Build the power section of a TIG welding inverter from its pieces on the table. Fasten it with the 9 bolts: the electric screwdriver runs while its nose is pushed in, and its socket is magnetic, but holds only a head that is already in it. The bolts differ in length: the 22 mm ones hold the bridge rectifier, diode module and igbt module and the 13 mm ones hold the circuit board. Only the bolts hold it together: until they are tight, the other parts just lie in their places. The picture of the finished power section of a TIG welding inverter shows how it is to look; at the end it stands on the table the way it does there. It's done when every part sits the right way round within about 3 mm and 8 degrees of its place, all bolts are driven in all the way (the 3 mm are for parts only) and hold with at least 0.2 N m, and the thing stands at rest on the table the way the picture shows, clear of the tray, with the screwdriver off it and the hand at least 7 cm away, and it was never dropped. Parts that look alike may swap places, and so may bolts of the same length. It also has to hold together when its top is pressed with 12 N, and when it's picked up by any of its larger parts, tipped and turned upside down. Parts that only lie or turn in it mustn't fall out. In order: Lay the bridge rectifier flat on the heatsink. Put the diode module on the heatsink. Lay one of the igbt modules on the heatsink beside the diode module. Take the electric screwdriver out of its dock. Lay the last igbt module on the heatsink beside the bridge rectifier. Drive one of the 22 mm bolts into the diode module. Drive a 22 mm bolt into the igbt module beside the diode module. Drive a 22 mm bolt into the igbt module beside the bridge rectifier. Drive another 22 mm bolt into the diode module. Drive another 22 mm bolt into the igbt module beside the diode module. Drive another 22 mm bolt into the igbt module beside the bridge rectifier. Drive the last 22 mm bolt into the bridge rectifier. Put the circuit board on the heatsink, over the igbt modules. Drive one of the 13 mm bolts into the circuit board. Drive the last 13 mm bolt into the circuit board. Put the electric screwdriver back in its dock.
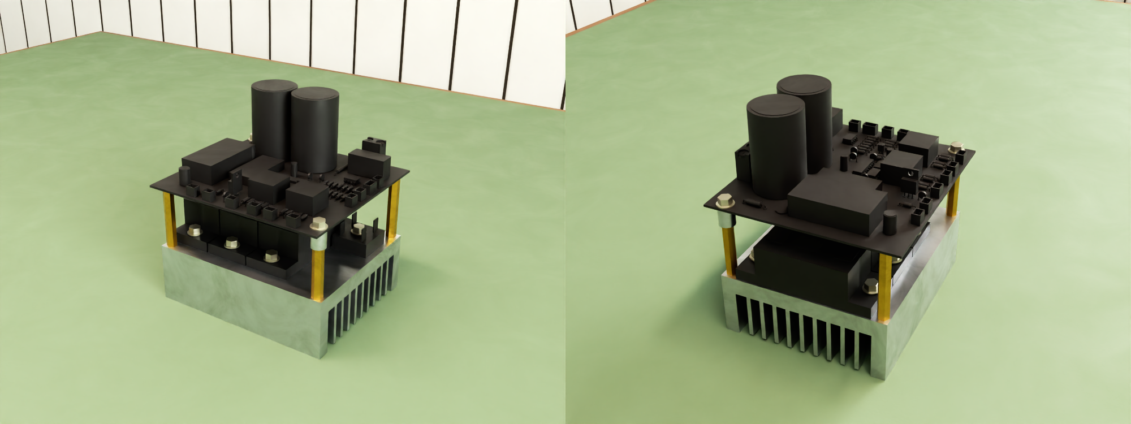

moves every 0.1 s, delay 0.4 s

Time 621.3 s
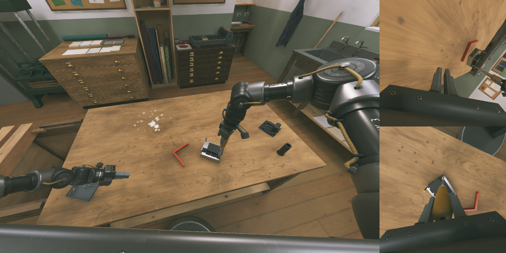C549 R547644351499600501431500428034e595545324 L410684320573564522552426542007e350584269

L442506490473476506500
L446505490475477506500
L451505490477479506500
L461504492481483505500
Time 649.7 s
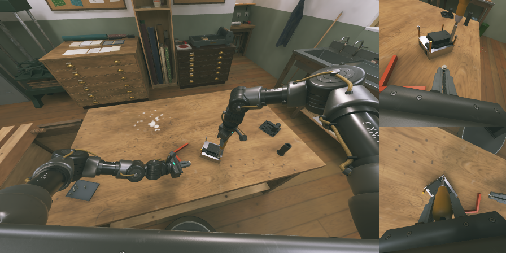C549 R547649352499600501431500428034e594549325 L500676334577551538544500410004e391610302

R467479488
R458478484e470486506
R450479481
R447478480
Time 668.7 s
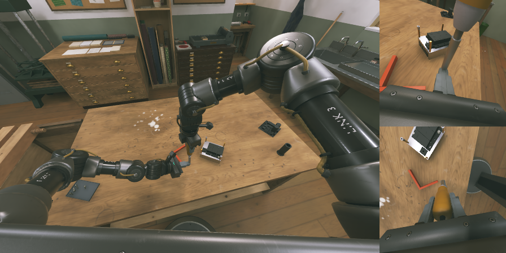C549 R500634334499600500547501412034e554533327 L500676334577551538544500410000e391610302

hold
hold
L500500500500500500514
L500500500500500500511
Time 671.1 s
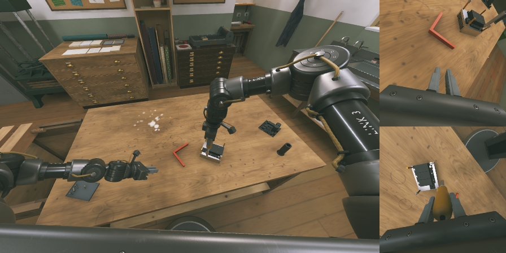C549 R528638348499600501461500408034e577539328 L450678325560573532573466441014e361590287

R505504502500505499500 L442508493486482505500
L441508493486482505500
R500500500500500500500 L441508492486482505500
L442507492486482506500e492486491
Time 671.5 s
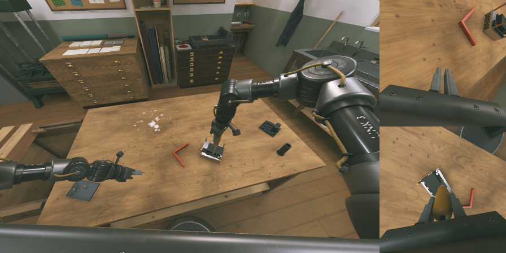C549 R538643354499600500432500426034e585544327 L428681322550582527585459467008e354583279

L442506490487481506500
L441506490488481506500
L440506490489481506500
L441507490491481507500
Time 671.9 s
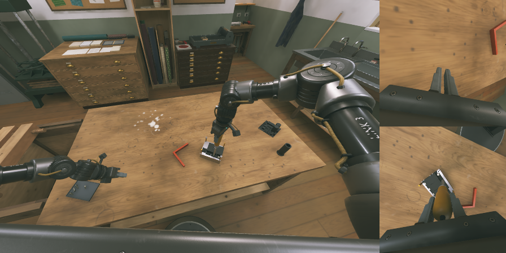C549 R539644354500600501431500428034e586545327 L405684320538590521592462497008e350577273

L441507490492480508500
L441508489492480508500
L441508490492480508500
L443507491492479508500
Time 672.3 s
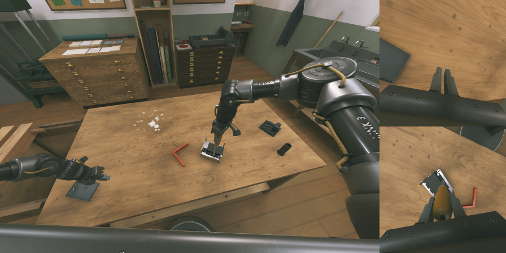C549 R539643354499600501431500428034e586545327 L381686316526595515592471527008e347572269

L445505492492480509500e503501507
L449503493493482508500
L456502494494485507500
L468502495496489505500
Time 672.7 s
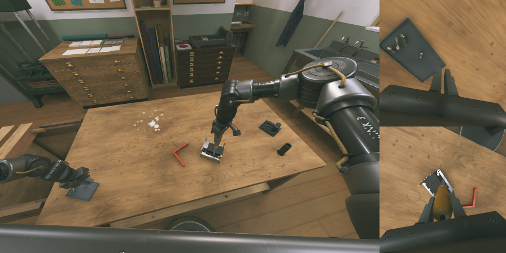C549 R539643354499600501431500428034e586545327 L358689312512599509583484554008e346571266

L480501498497493503500
hold
L498500500
hold
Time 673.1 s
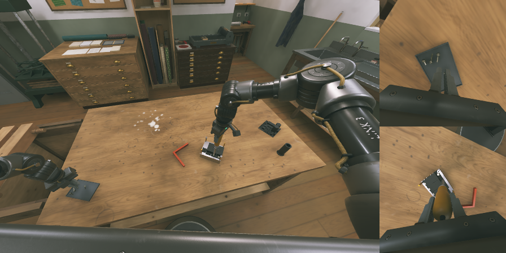C549 R539644354500600501431500428034e586545327 L339691309502600502568498573008e347573269

hold
hold
hold
L500500500
hold
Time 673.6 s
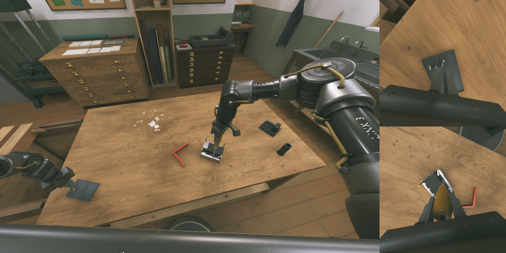C549 R539644354499600501431500428034e586545327 L335692309500600500565500576008e348574270

hold
hold
hold
hold
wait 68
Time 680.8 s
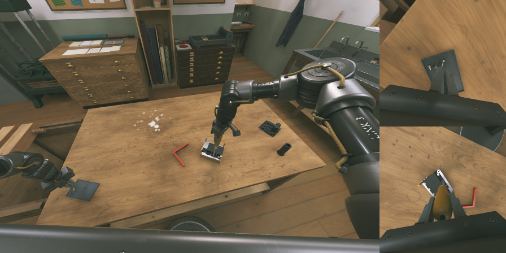C549 R539644354499600501431500428034e586545327 L335692309500600500565500576008e348574271

hold
hold
hold
hold
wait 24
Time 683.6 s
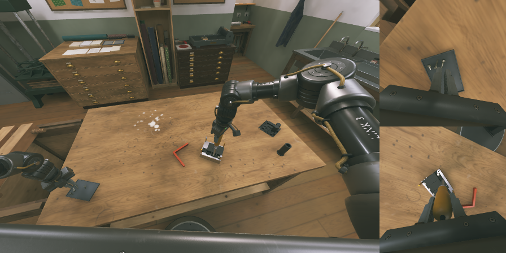C549 R539644354499600501431500428034e586545327 L335692309500600500565500576008e348574271

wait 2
R500499500 L500501500
R500500501 L500502500
R499501501 L500503500
R499502501 L500504500
R499503500 L501505500
R500503500 L501506500
R500503500 L502506500500499500500
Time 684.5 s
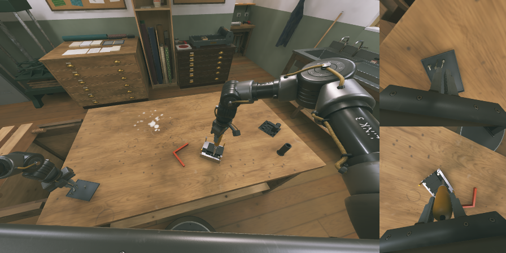C549 R539644355499600501431500428034e586545327 L335692309500600500565500576008e348575271

R500503500 L501506500
R500504500 L501506500
R500505500 L500506500
R499505500 L500505500
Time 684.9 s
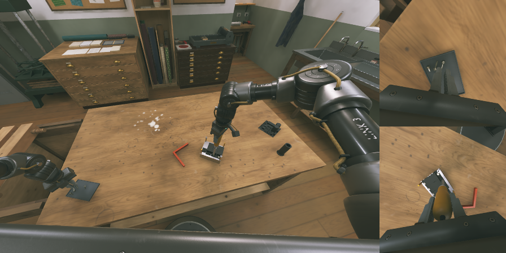C549 R539646355500600501431500428034e586547327 L335694309500600500565500576008e349576272

R499503500 L500505500
R500501500 L500505500
L500505499
L499503499
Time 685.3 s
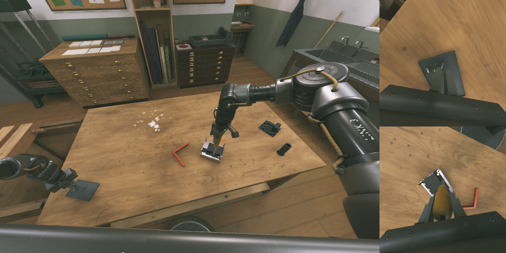C549 R539648355500600501431500428034e585548327 L335697309500600500565500576008e350578273

L499502499
L498500499
L498500498
L499500499
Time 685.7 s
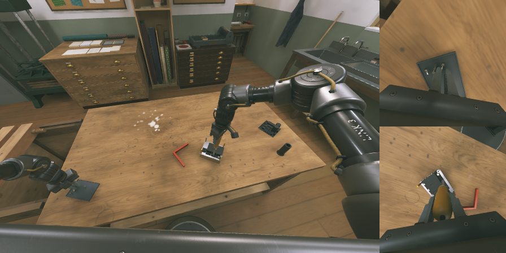C549 R539649355500600501431500428034e585549327 L336699309500600500565500576008e350580274

L501501500
L501502501
L500504500
L500505500
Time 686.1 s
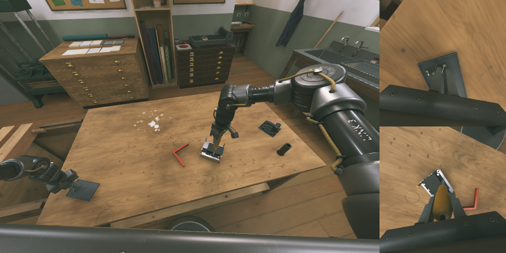C549 R539649355500600501431500428034e585549327 L335699309500600500565500576008e350580274

L500504500
L500503500
hold
hold
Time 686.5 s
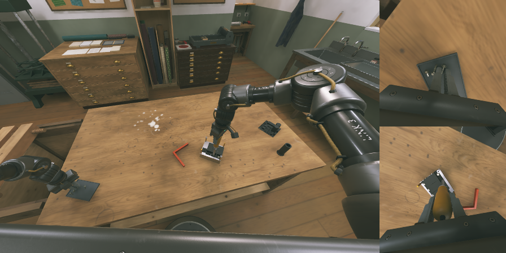C549 R539649355500600501431500428034e585549327 L335700309500600500565500576008e351581274

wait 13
R500500500
R500501499
R500503499 L500500500
R501505500 L499500500500499500492
R501506501
R500506501500501501500 L500500501500500500500
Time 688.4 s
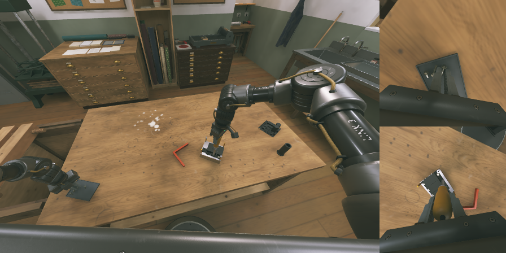C549 R539649355500600501431500428034e585549327 L335702309500600500565500576008e351582275

hold
hold
hold
R501504500
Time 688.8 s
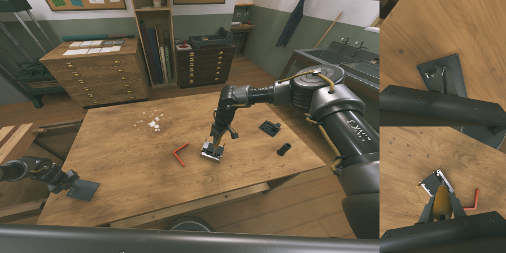C549 R539650355500600501431500428034e585550328 L335702309500600500564500577004e352582275

hold
R502504500
R501504501 L501498500
L501494500
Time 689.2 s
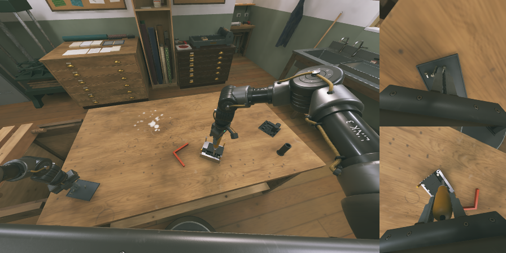C549 R539650355500600501430500428034e585550328 L335702310500600500564500577004e352582275

R500504501 L501485500
R500505501 L502477500
L511474502502503498500
L523476506504508495500
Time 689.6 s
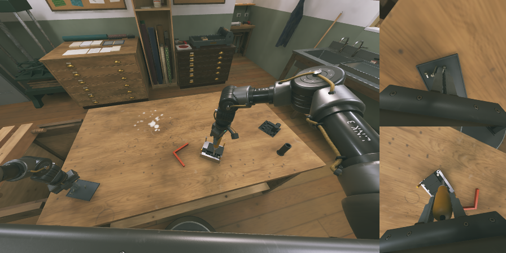C549 R539650355499600501430500428034e586550328 L335701309500600500564500577004e351582275

L537483509506513492500
L548491509507517490500
R500505501 L556495510509520489500
L561495511510520488500e498496497
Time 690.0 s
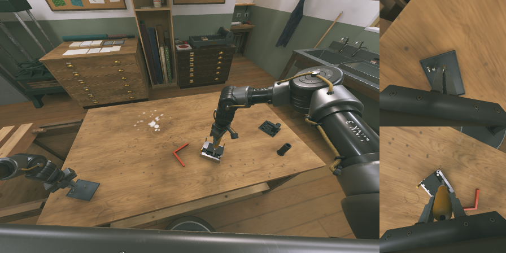C549 R539651355500600500430500428034e585550328 L336694309500600501565499576004e348576271

L562494510510520488500
R501504501 L562494509510520489500
L562496508512520490500
L562497508513518490500
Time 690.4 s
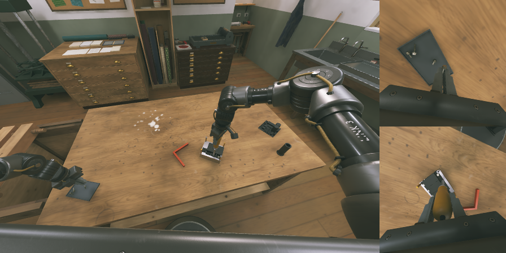C549 R539651355500600500430500428034e585551328 L354689313513599509579484559004e346572267

L562497509515518491500
R500504501 L562497510516518491500
L560495510516518491500e507512511
R501504501 L561493510516518491500
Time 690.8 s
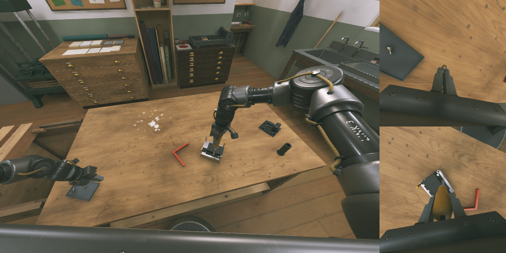C549 R539650355500600500430500428034e585550328 L378686316531594517588465532004e346572267

R501504501 L559494510516517492500
R500505501 L559497509517516492500
L557497510518514493500
R499505500 L559495509520513494500
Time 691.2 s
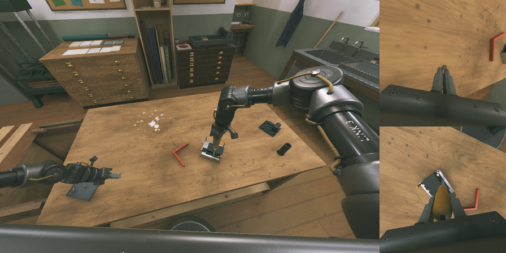C549 R539651355500600500430500428034e585550328 L402685320547584526587451501004e348576270

L560494508521513494500e517525516
Re500500500 L562494508521513494500
L562493510521513494500e524529519
R501505501 L562493510521512494500
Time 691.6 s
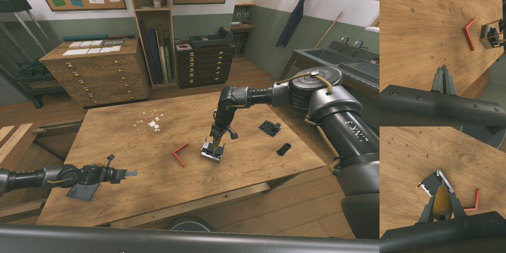C549 R539651355500600500430500428034e584551328 L426683323562572531578446470004e352584275

R501506500 L558495510521511495500
L556492511522509495500
L555494510523507495500
R501505500 L557494509524507495500
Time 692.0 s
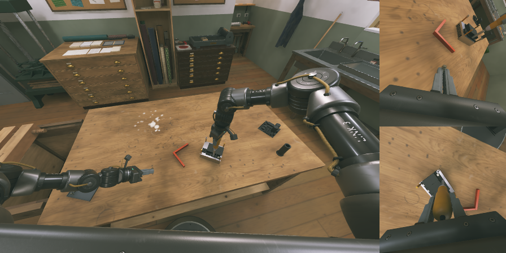C549 R539652355500600500430500428034e584552328 L450682327573557538566452442004e361595282

L558494509524506496500e541531513
L559494509523506496500
L553495508520505496500
L542496507517504497500
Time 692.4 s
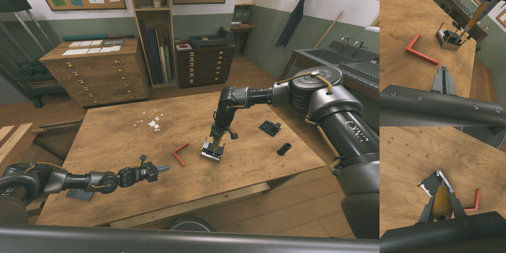C549 R539651355500600501430500428034e585551328 L473678330582539542554469422004e372607287

L525497504511503498500
L511498502
hold
hold
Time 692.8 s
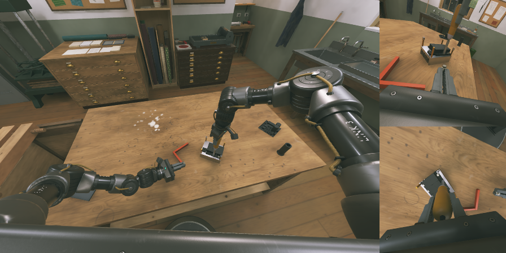C549 R539651355499600501430500428034e585551328 L495675334588521544546492412004e389619292

hold
hold
R500503501
R500502501
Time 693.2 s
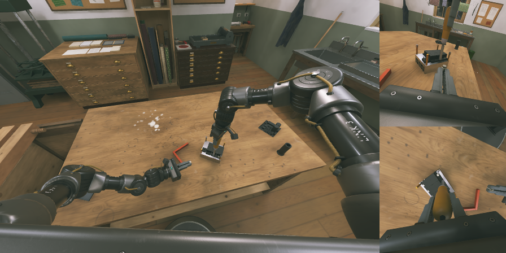C549 R539651355499600501430500428034e585551328 L502674335589515543544500410004e395622293

R500500501
R500499501
R500499501
hold
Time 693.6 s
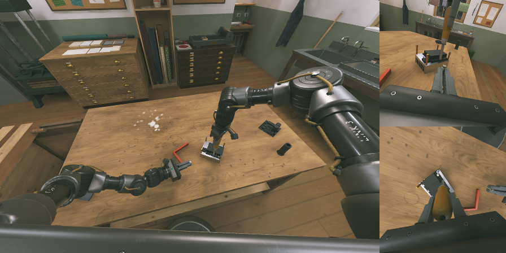C549 R539651355499600501430500428034e585551328 L502674335589515543544500410004e395622293

hold
hold
hold
hold
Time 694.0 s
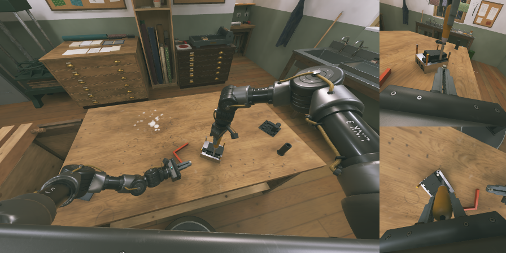C549 R539650355500600500430500428034e585550328 L502674335589515543544500410004e395622292

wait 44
R499500500
R499499500e499496500
R500498500
R500496500
R500494500
R500492500
R500493500
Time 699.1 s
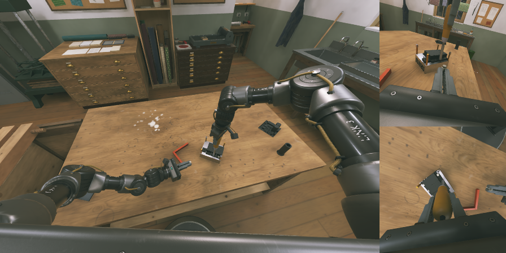C549 R539651355500600500430500428034e585550327 L502675334589515543544500410004e395622292

R500495499
R499495499
R496492498
R489487495
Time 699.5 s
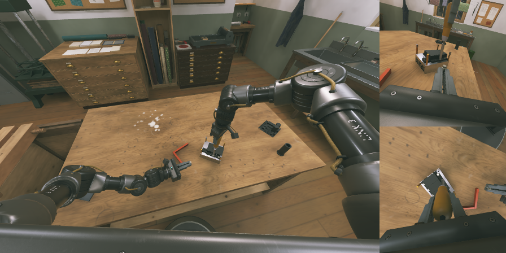C549 R539649355499600501430500428034e585549327 L502675334589515543544500410004e395622292

R480483490
R471479484
R465477479
R459475477e472484502
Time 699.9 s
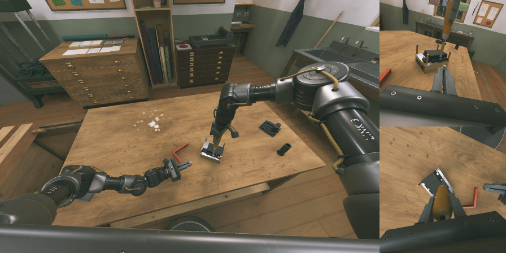C549 R538647354499600501430500428034e585548327 L502675334589515543544500410004e395622292

R457476478
R455477478
R456479477
R461481478e468487497
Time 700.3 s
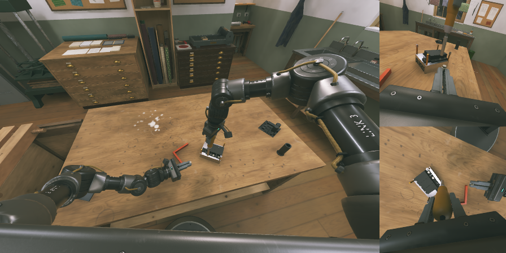C549 R526639348499600501430500428034e580543328 L502675334589515543544500410004e395622292

R468484479
R477487484
R486491490
R494495496
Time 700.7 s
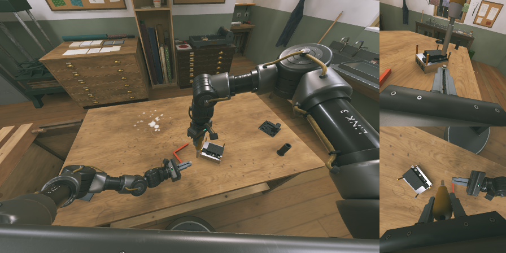C549 R509630339499600501430500428034e567538328 L502675334589515543544500410004e395622292

R498498499
hold
hold
hold
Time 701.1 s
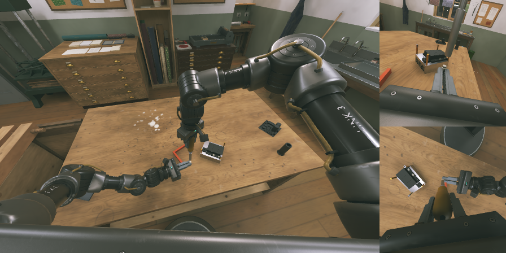C549 R501625334499600501430500428034e558534327 L502674334589515543544500410004e395622292

hold
hold
hold
hold
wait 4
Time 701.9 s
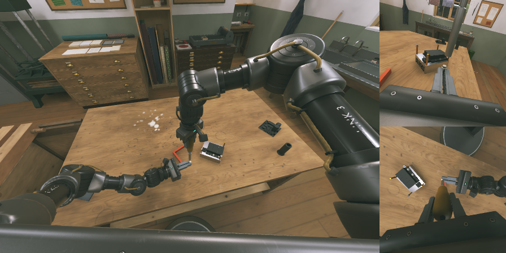C549 R500625334499600501430500428034e558534327 L502674334589515543544500410004e395622292

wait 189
R500500500
R501504500
R502509501
R503511501
R503511500
R501508500
R500505500
R499503500
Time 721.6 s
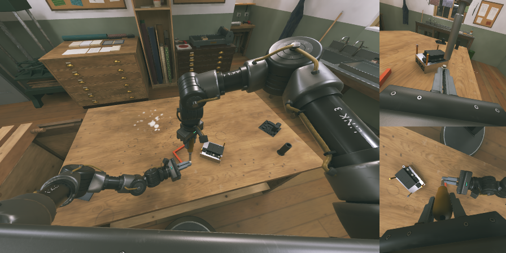C549 R501627334499600501430500428034e558535327 L502674334589515543544500410004e395622292

R500503499500497500500
R500502499500491500500
R500501499500485500500
R500500500500479500500
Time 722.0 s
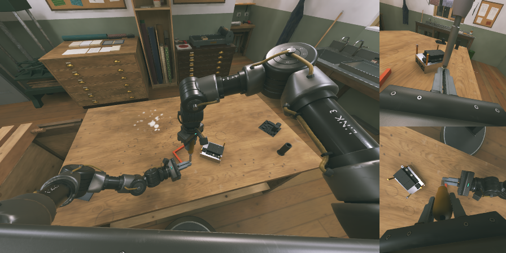C549 R501631335499600501430500428034e558538328 L502674334589515543544500410004e395622292

R499500500500475500500e496492499
R500499500500473500500
R500499499501473499500
R500499498501472499500
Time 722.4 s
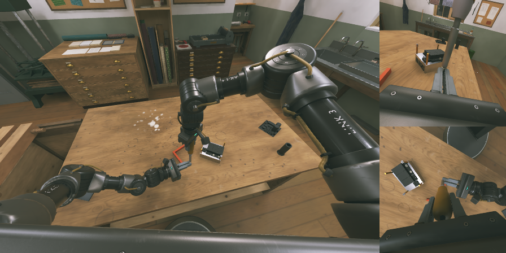C549 R501632334499600501441500419034e558538328 L502674334589515543544500410004e395622292

R500498499500473500500
R501498500500473500500
R501498500500473500500
R500499499500473499500e495491497
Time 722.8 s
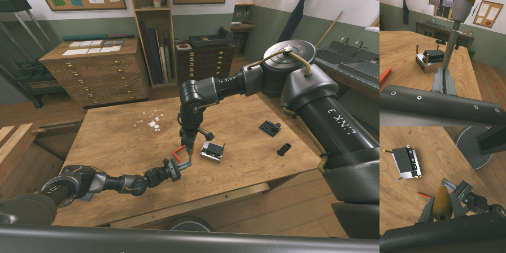C549 R501633334499600500475500403034e557537328 L502675335589515543544500410004e395622292

R500499499500473499500
R500499499500474499500
R501499499500478500500
R501500499500486500500
